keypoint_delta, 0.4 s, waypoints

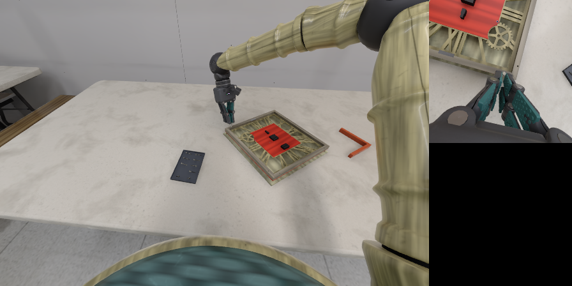R 65 438 607, 18 94 -30, -87 1 -50, 6. Base. Head 6 44. Camera 1264, 0 70 71, 100 0 0

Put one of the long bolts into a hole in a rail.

R500503500497500498505500503 B500500500
